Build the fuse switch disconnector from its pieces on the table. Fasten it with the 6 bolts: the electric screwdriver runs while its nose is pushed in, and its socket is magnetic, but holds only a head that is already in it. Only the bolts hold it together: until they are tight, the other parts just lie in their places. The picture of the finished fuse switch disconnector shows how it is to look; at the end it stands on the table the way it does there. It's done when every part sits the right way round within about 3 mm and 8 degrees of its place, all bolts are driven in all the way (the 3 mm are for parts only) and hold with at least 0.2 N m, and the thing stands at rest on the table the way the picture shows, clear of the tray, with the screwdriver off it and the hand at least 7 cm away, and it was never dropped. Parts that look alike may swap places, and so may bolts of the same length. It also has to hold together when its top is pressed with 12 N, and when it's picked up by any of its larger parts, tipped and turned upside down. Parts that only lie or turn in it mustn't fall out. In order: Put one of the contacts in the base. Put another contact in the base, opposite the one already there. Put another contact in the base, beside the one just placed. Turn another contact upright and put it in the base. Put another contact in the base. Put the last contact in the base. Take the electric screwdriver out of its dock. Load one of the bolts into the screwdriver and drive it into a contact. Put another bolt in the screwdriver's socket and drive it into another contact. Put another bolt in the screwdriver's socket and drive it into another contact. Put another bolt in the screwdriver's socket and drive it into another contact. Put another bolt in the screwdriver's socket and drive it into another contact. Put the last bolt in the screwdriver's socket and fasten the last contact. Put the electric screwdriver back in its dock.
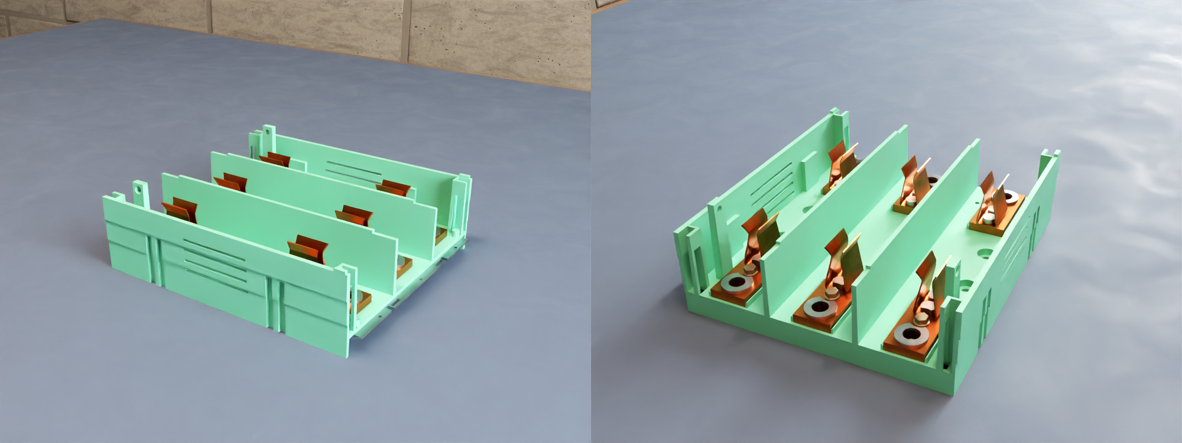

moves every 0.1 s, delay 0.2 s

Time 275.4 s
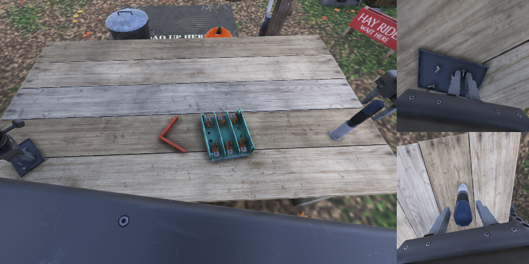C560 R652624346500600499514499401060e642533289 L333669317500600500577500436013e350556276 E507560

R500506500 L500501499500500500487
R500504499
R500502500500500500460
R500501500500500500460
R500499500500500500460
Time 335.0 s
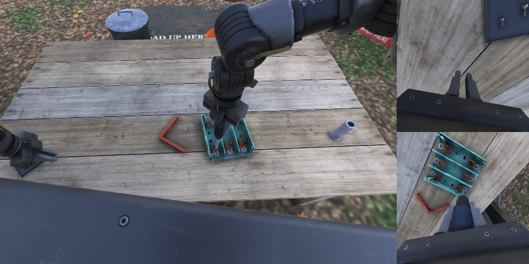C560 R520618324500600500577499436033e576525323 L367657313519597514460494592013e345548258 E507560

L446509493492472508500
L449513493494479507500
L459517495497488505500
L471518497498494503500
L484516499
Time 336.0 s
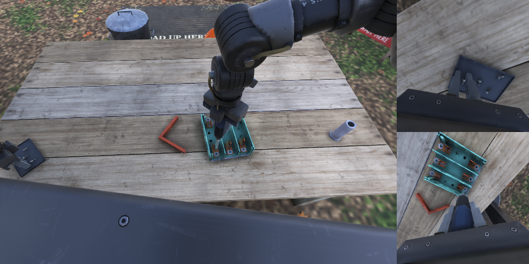C560 R520618324500600500577499436033e576525323 L334667309500600500417500556013e347554266 E507560

hold
hold
hold
hold
hold
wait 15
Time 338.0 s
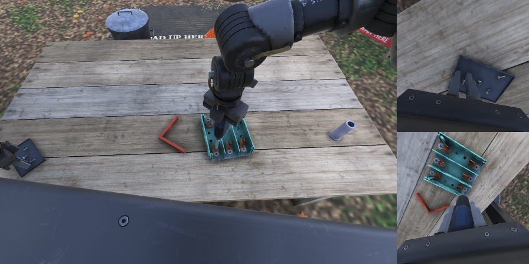C560 R520618324500600500577499436033e575525323 L334667309499600500417500556013e347554266 E507560

hold
hold
hold
hold
hold
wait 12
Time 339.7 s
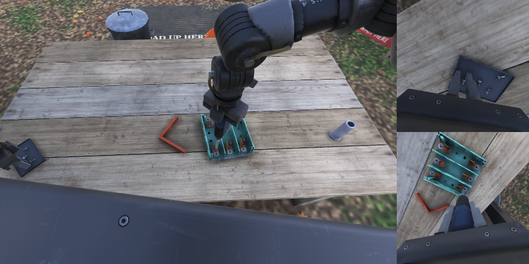C560 R520618324500600500577499436033e575525323 L334667309499600500417500556013e347554266 E507560

hold
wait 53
R500499500
R500502501
R500506501
R500509501
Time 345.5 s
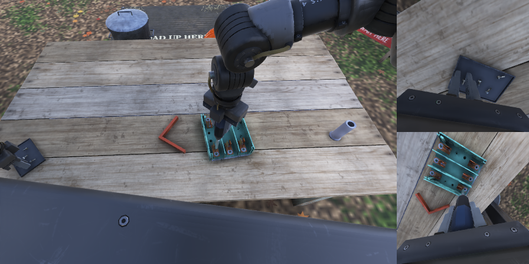C560 R520618324500600500577499436033e575525323 L334667309499600500417500556013e347554266 E507560

R500509501
R500508501
R500506500
R501503500
R502501500
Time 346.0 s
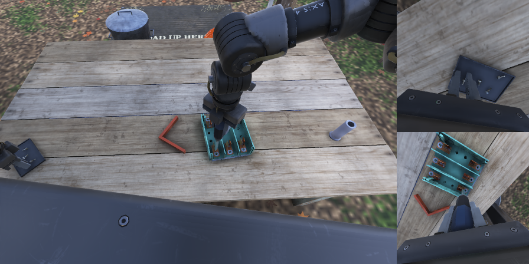C560 R520622325500600500577499436033e575528324 L334667309499600500417500556013e347554266 E507560

R501499500
R498499499
R499499500
R501500501
hold
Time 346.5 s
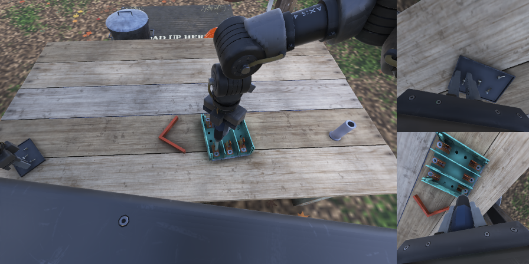C560 R520624325500600500577499436033e575529324 L334667309499600500417500556013e347554266 E507560

R501500499
R500500499
hold
hold
hold
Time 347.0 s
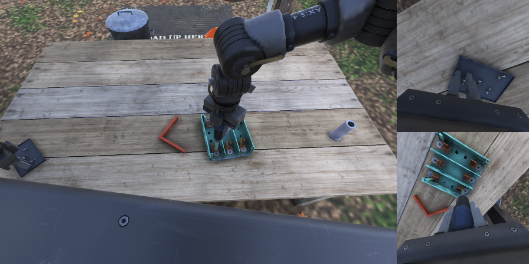C560 R520624325500600500577500436033e575529324 L334667309499600500417500556013e347554266 E507560

hold
hold
R500501499
R500504499
R500504499
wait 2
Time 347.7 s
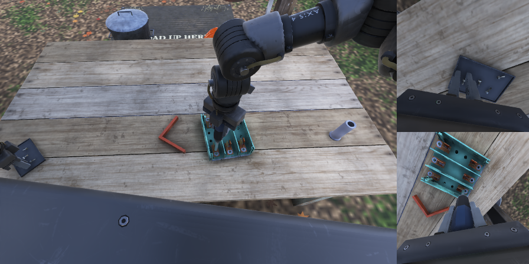C560 R520625325500600500577500436033e575530324 L334667309499600500417500556013e347554266 E507560

hold
hold
R500500500e502506501
R500502500
R500503500
hold
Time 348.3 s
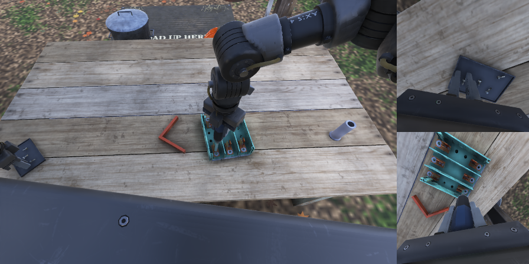C560 R520626325500600500577499436033e575531325 L334667309499600500417500556013e347554266 E507560

hold
R501503500
hold
R501504500
hold
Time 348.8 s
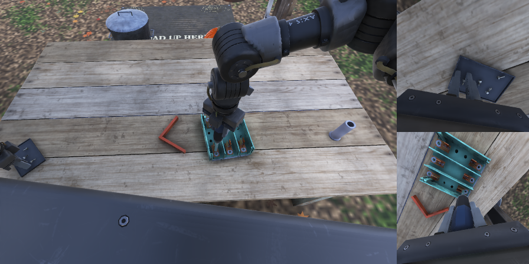C560 R520627325501600500577499436033e575533325 L334667309499600500417500556013e347554267 E507560

hold
R500503500 L499499502500499500500
L496496507500498500500
R500504500 L492492514500496500500
L487490523500492500500
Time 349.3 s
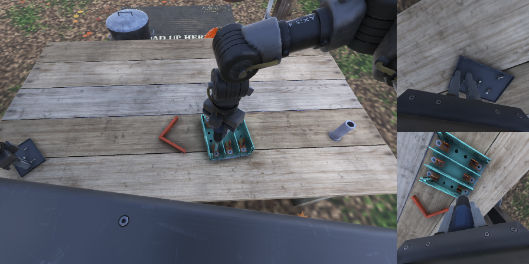C560 R520627325501600500577499436033e575533325 L334667309499600500416500555013e347554267 E507560

L485492527500489500500
L486497526500490500500
R501504500 L490504518500493500500
L495509510
L498509503500498501500
